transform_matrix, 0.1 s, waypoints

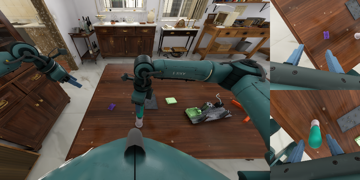R 367 -27 211, 0 0 -100, 94 -35 0, 59. L 481 314 259, 30 -30 -91, -71 -71 0, 60. Base. Head 0 45. Camera 111 0 572, 71 0 -71, 0 -100 0
right matrix: 0.352 0.936 -0.004 0.367 0.936 -0.352 0.004 -0.027 0.002 -0.005 -1.000 0.211; gripper: 0.059
left matrix: 0.640 -0.706 0.303 0.481 -0.640 -0.708 -0.298 0.314 0.425 -0.003 -0.905 0.259; gripper: 0.060
base: 0.000 0.000 0.000
head: -0.001 0.787

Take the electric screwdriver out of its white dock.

right matrix: 0.337 0.941 0.006 0.367 0.941 -0.337 -0.004 -0.027 -0.002 0.007 -1.000 0.174
left matrix: 0.638 -0.712 0.295 0.480 -0.649 -0.702 -0.292 0.315 0.415 -0.005 -0.910 0.258
base: 0.000 -0.001 0.000
head: 0.003 0.784
